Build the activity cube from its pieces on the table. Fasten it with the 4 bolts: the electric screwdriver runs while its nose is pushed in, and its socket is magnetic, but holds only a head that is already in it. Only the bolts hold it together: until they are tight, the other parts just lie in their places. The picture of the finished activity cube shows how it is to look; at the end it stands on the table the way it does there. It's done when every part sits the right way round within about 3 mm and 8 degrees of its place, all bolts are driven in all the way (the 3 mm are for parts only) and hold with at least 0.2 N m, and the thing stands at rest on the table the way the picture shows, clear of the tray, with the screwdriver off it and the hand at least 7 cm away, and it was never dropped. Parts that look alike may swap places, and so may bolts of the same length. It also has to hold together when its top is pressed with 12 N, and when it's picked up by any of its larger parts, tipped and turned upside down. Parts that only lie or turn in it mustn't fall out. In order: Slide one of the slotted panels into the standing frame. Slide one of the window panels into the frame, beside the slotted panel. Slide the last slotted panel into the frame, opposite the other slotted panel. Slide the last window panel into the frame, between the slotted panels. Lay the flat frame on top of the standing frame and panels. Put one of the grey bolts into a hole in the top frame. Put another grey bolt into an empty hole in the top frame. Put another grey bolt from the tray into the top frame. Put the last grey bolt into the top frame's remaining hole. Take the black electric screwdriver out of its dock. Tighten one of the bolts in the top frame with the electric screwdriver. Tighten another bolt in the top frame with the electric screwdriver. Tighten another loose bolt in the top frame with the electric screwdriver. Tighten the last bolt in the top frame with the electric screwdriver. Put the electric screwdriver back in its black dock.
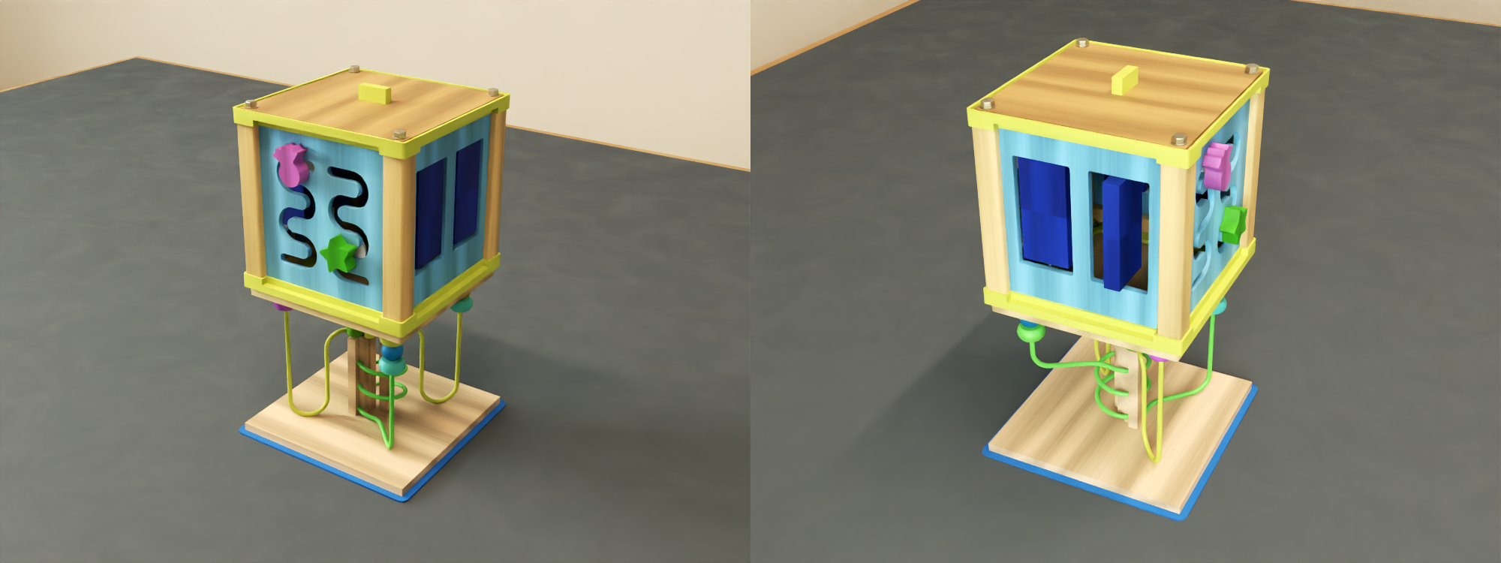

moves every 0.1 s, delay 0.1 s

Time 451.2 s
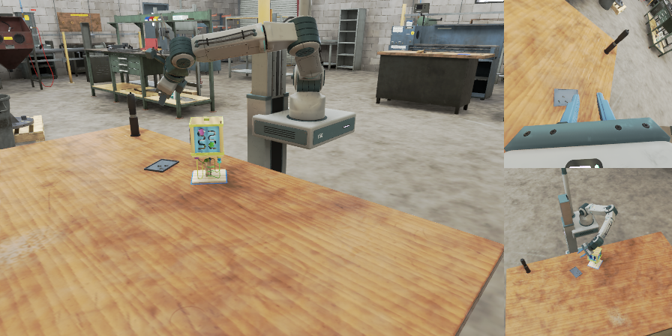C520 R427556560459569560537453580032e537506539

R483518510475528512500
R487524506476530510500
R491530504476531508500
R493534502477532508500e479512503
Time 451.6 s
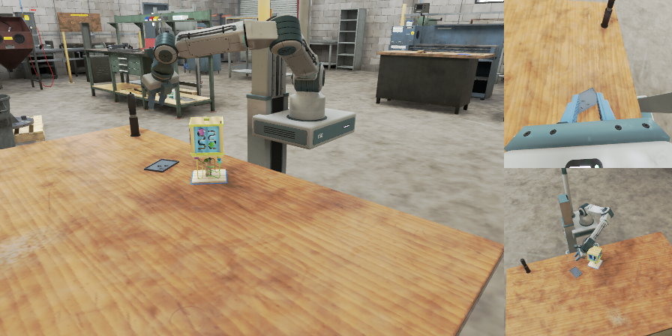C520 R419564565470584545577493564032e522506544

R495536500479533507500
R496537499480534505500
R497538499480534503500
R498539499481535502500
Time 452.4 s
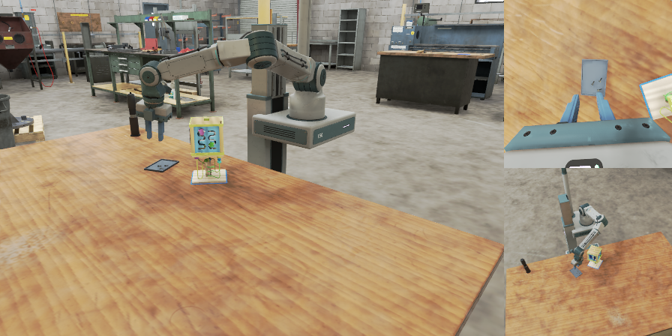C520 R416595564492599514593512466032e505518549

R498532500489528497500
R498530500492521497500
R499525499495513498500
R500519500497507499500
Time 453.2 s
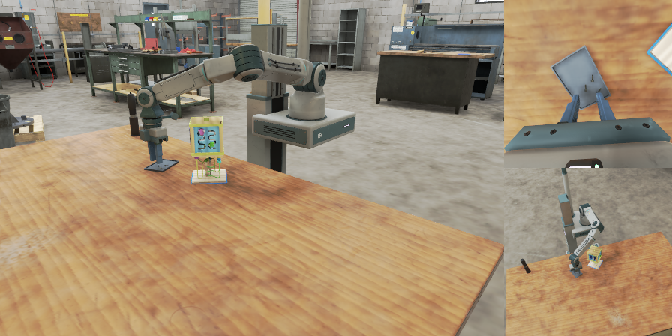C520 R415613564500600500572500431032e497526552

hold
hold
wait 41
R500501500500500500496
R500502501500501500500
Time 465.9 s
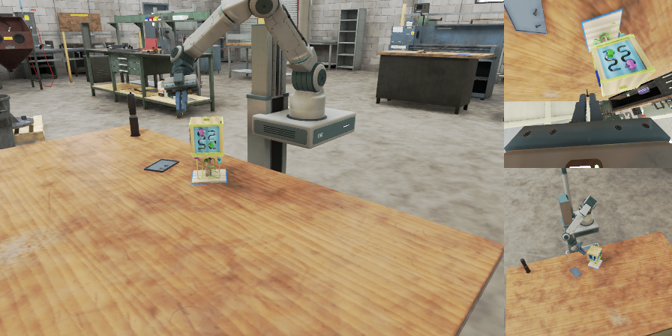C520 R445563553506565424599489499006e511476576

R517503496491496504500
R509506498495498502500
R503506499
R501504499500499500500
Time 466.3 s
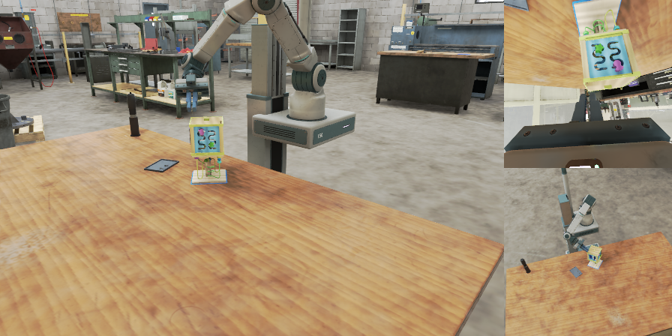C520 R453563551507554416600497507006e512475578

hold
hold
R500500500
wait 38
R500501499500501499500
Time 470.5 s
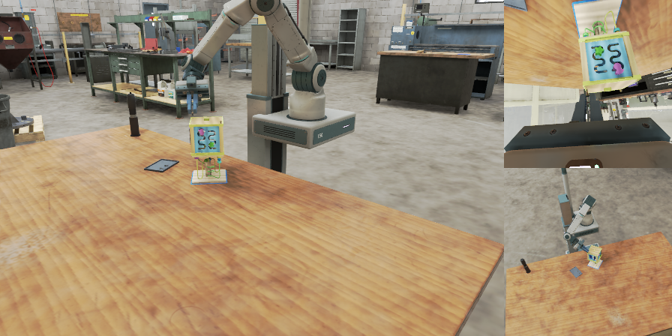C520 R453564551508554416600497508006e511475577

R501502498500502498500
R501503498501501498500
R500504499
hold
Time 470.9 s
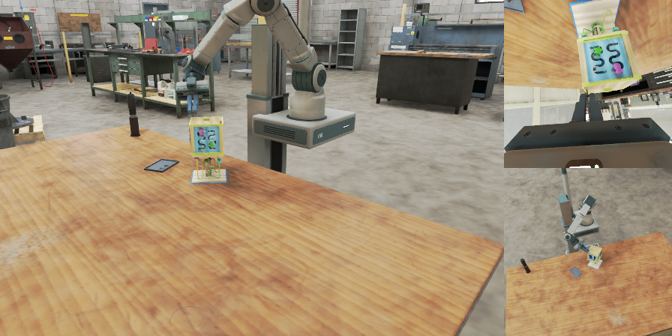C520 R453565550508555417600495506006e511476577

R500503500
R501501499498500500500
R500500499496500499500
R500500500491500499500
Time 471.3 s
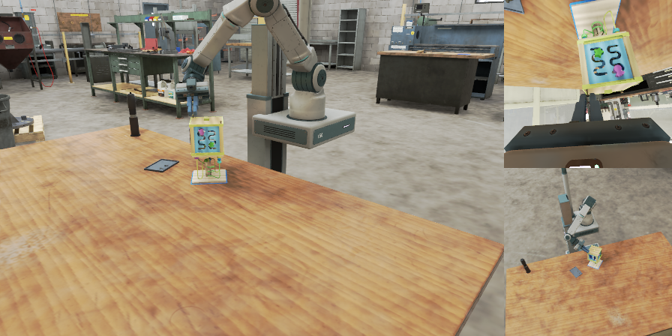C520 R453566550508553416600495506006e510476577

R500500501486500499500
R500500503484500498500
R499501503484500498500
R499502504484500499500
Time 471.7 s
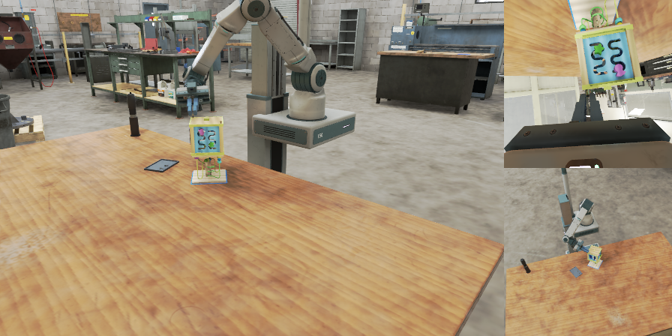C520 R453565551509536407600494508006e503480579

R500502504485500499500e476512517
R500503504491500499500
R500503503
hold
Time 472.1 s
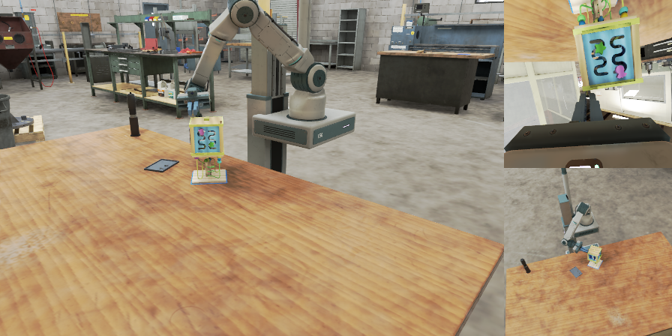C520 R453566552510518402599494509006e494485584

hold
hold
hold
hold
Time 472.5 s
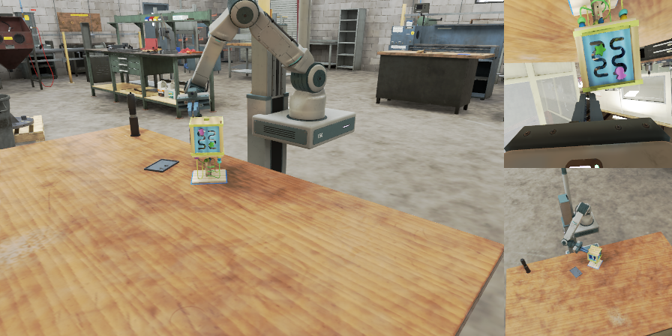C520 R453566552510519402599494509006e494485584

hold
hold
hold
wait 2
R500501500e498498505
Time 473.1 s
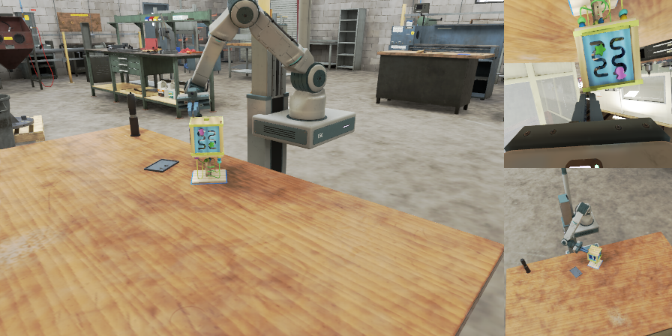C520 R453566552510519402599494509006e494485584

R500502499500500499500e497497508
R500502500
Re498498507
hold
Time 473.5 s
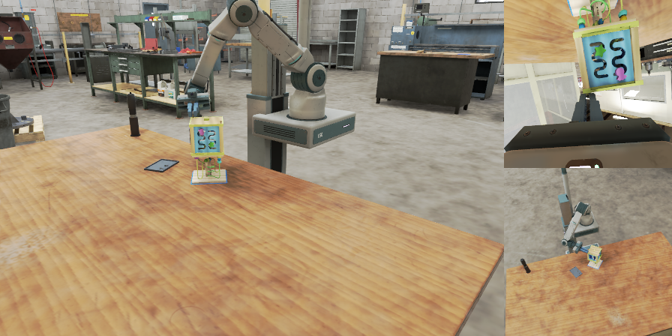C520 R453566552510519402599493509006e493484587

hold
hold
hold
hold
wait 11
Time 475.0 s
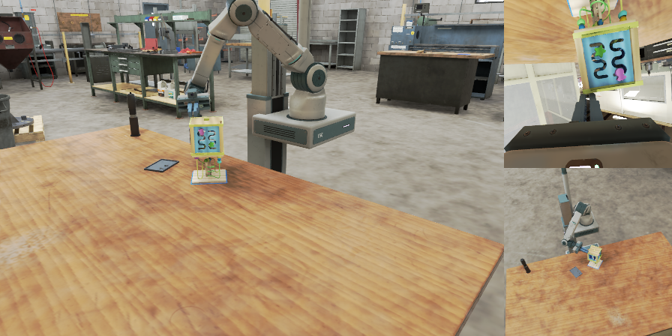C520 R453566552510519402599493509006e493484588

hold
hold
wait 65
R500500500500500500508
hold
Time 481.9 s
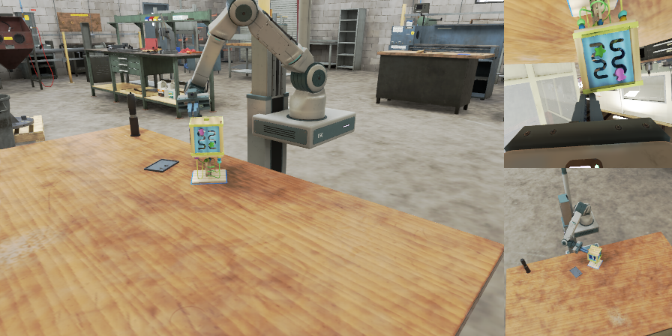C520 R453566552510519402599493509006e493484588

hold
hold
R501499500
R501494501
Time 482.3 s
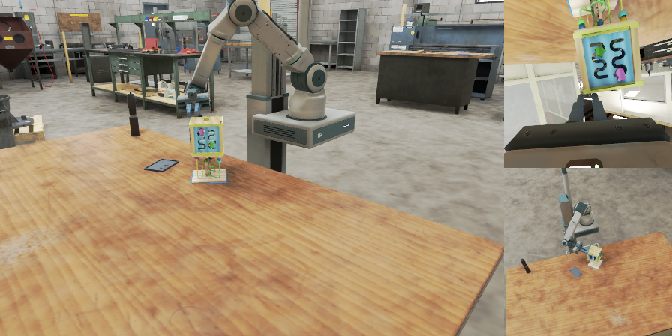C520 R453566552510519402599493509014e493484588

R500489501
R499484500
R498483499
R499484500
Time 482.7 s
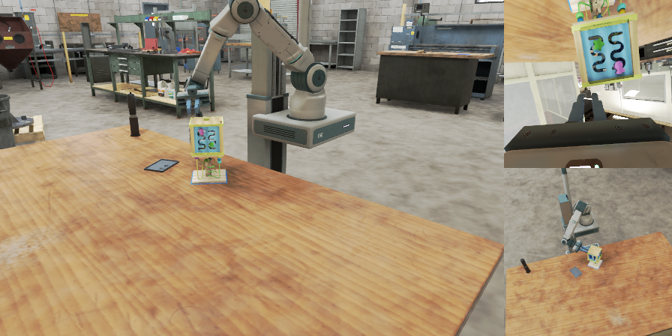C520 R453563552510519402599493509014e495481589

R499488501
R500494501
hold
hold
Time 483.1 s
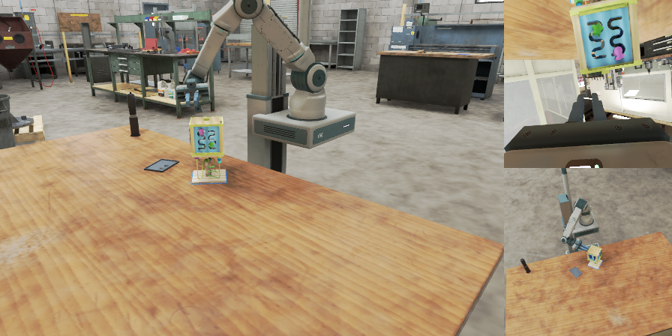C520 R452558552510519402599493509014e498478590

hold
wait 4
B499500500
B493500500
B482500499
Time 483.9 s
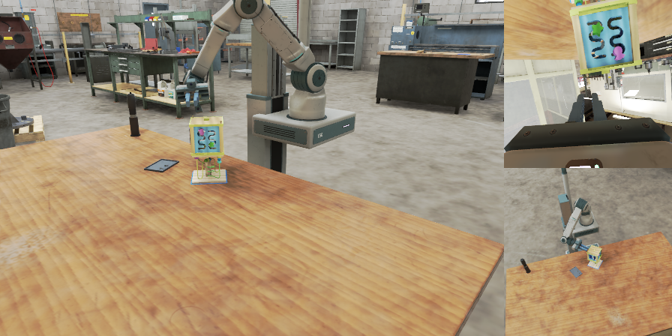C520 R452558552510519402599493509014e498478590

R498500502500501500500 B469500497
R497500503 B458500496
R498500503 B449500495
R498500502 B442500495
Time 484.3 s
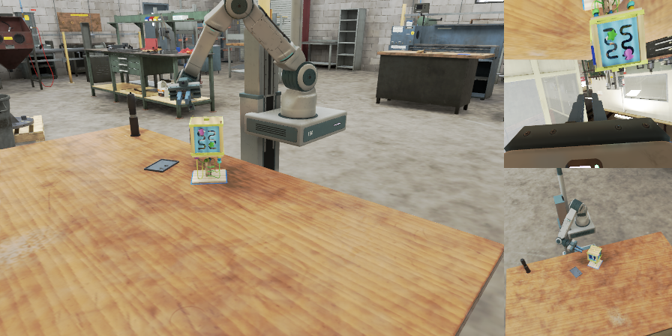C520 R442558562508519402599493507014e490478598

B435500494
R499500501 B431501494
B429501494
B430500495
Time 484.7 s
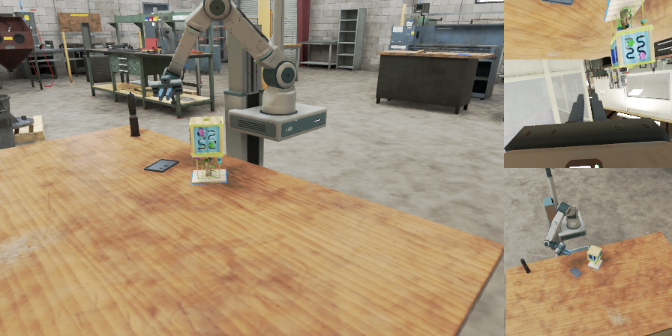C520 R417558586506519402600493505014e464478622

R501500499 B433500497
B438500496
B444500495
B452500497
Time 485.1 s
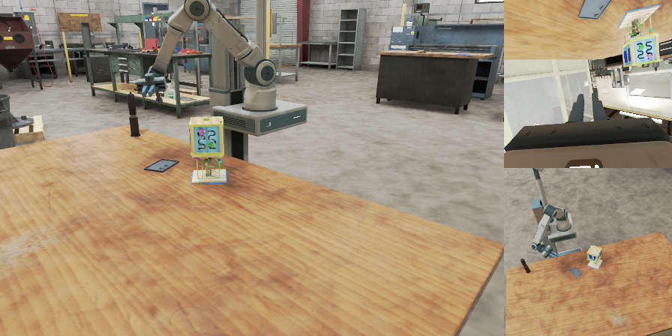C520 R398558604506519402600493504014e445478640

R501499499 B462500497
B474500498
R502500498 B486500499
R502500498
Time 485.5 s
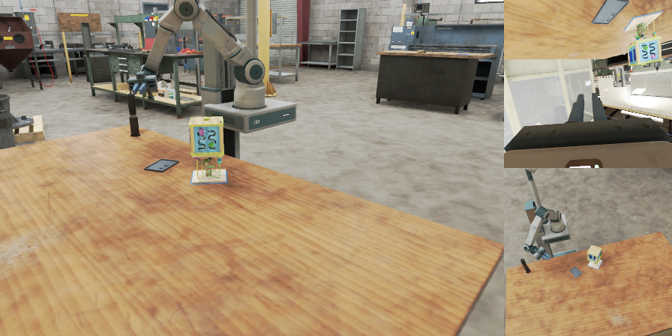C520 R389558613505519402600493504014e437478648

R503500497
hold
hold
hold
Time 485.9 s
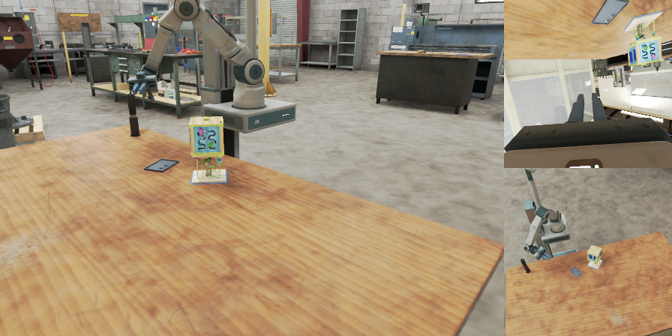C520 R390558613505519402600493504014e437478649

hold
hold
hold
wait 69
R502503497502500499500
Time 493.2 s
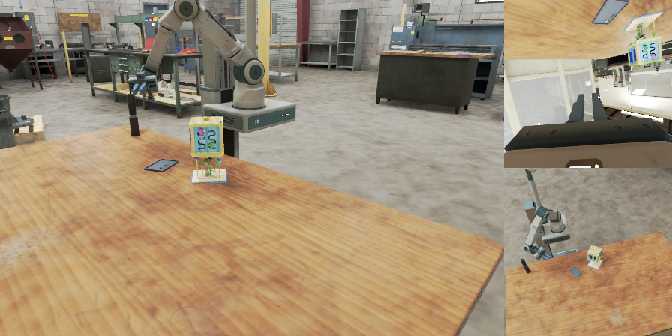C520 R390558613505519402600493504014e437478648

R505507494505501497518
R509513487511502493500
R512519479517504490500
R516526471522506487500
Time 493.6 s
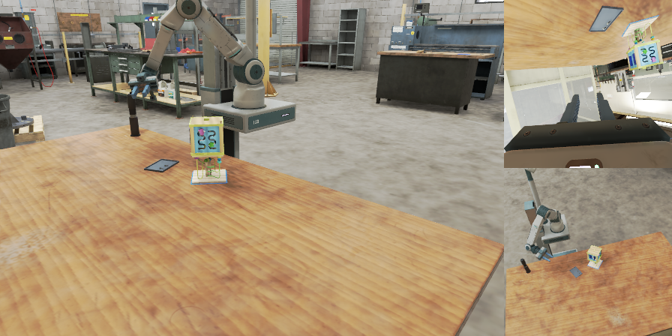C520 R392562609505529405599486501032e440476646

R520532467527509485500
R522536465530511484500
R522537464530512485500
R522537464530514487500
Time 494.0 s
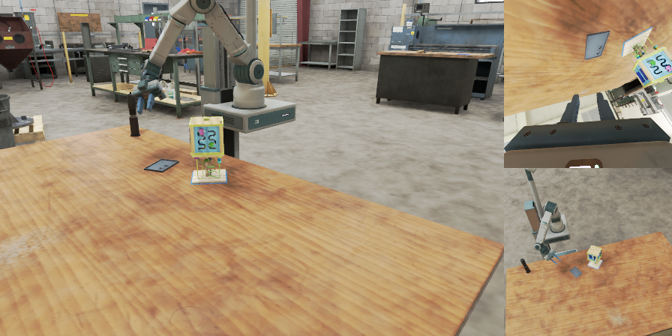C520 R400575595504562422593469480032e453472637

R522537465531515488500
R524534466531517489500
R524532467530519491500e542523453
R525531468529519494500
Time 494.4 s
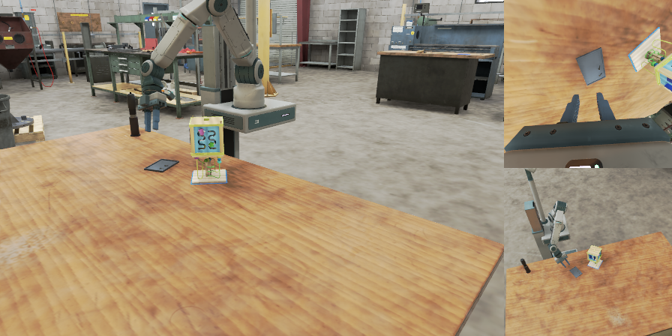C520 R410590581503589454579470447032e467475622

R524533469529519496500
R521534472525518498500
R517533477520515499500
R512528485514510499500
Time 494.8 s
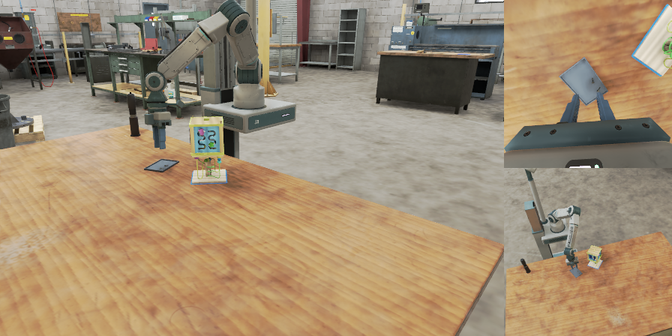C520 R419603569500599490562492422032e485491602

R505522492508506499500
R502516497503503500500
R501511500
R501506501
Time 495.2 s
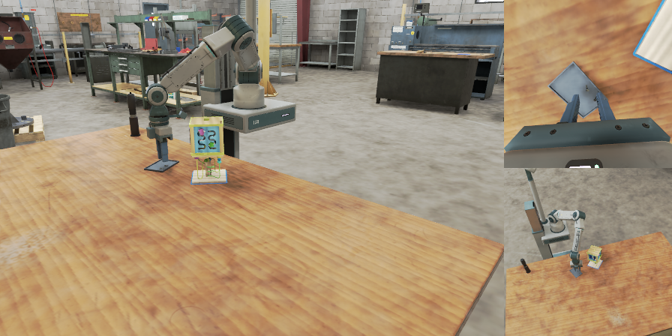C520 R421612566500600501556500417032e489504594

hold
hold
hold
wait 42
R500500500500500500496
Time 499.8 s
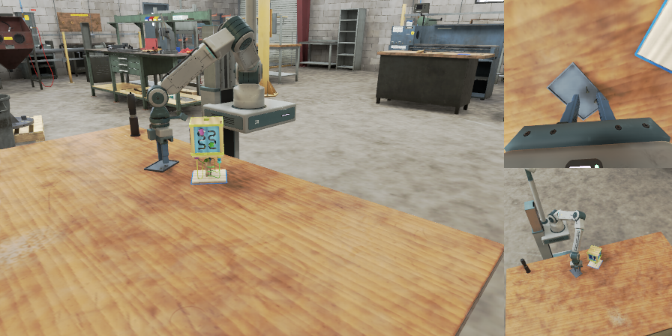C520 R421613566500600500556500417032e489504594

R499502499
R499504499500500500496
R498508500
R498510501500500500496
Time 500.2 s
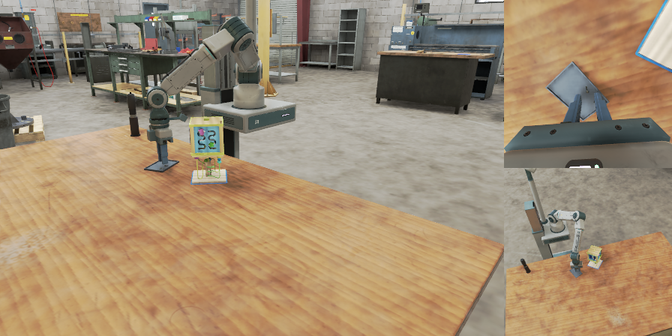C520 R421614565500600500556500417024e488506593

R499510501
R500507500500500500496
R500504500
R500503500500500500496
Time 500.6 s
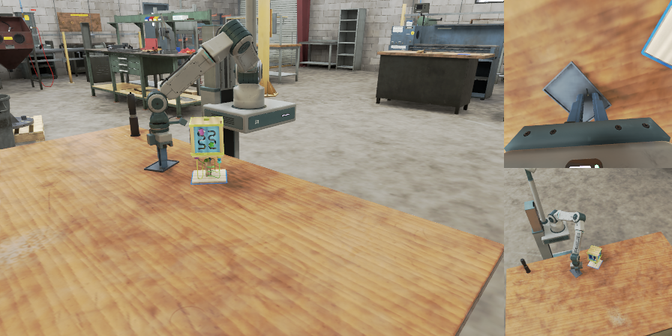C520 R421617566500600500556500417016e487507592

hold
hold
R500500500500500500497
hold
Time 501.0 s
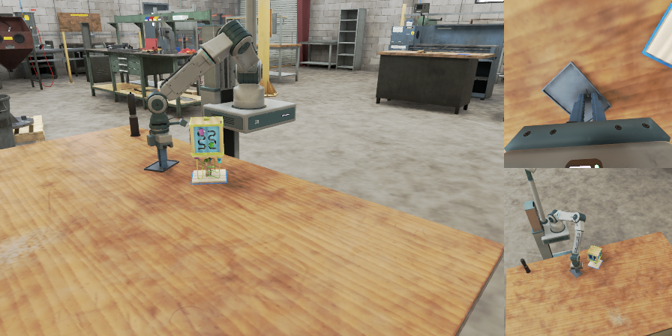C520 R421618566500600500556500417009e487508592

R500500500500500500497
hold
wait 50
R500497500
R500492500500499499500
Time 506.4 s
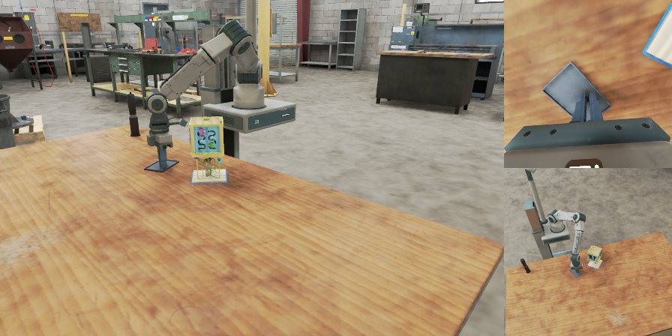C520 R421618565500600500556500417006e487508592

R503485498499495498500
R506478495497490496500
R510470491495483493500
R512463489492476490500
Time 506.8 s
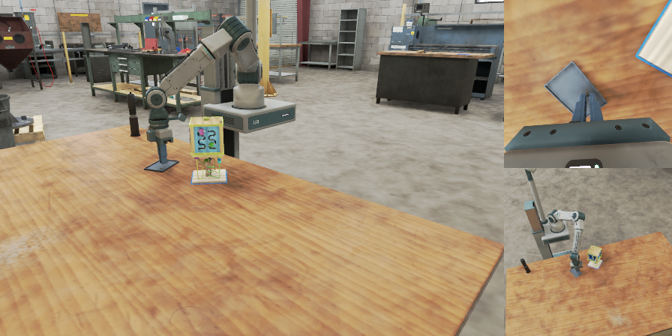C520 R422612565503600499561497421006e486504594

R514458487490471488500
R516455485487468488500
R517456484485466488500
R517457484483466489500
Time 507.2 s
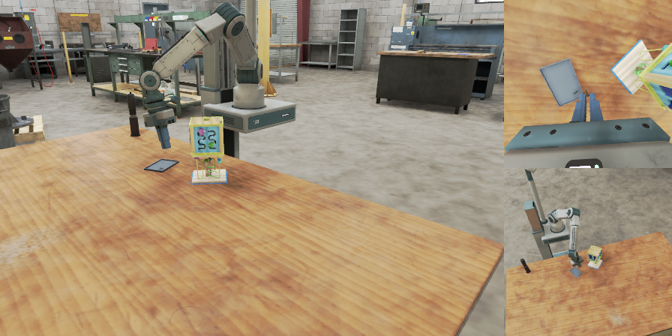C520 R427596559520597490584477451006e480492602

R516457484481467489500
R516455484479468490500
R517456483478470491500
R519459481476471492500
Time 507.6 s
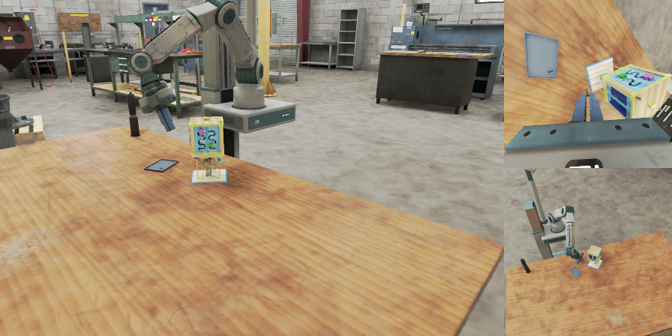C520 R434578553542589480591458503006e472484610

R523466477474472493500
R526474473473473493500
R529483470472475494500
R531489468471476495500
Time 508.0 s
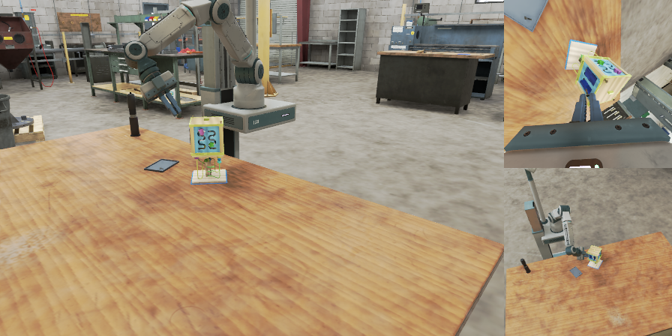C520 R443563544560575471575460553006e467482614

R529495470473480496500
R525499475477484496500
R516504482484490497500
R509506489489494498500
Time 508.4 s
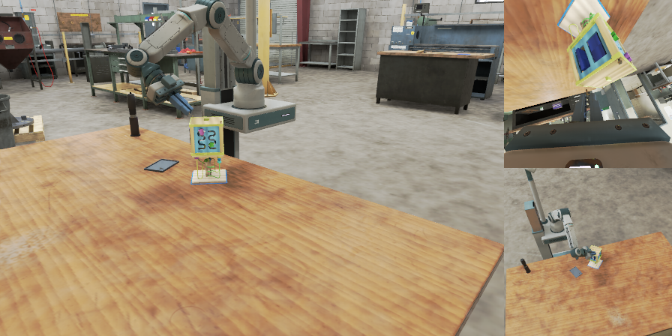C520 R455561532574559466553481583006e463487612

R504506494
R500505498498499500500
hold
R499501500
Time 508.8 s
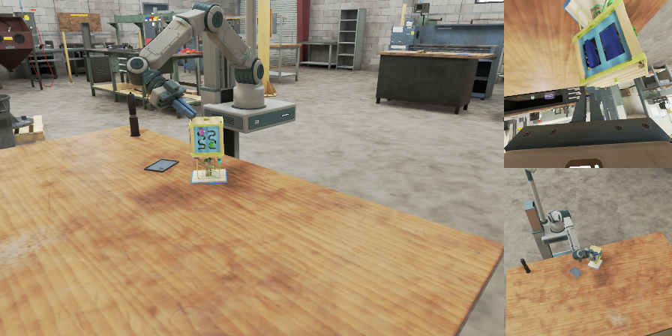C520 R457563529577554465547489587006e461491610

hold
hold
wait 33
R500502500e503501497
R500504501
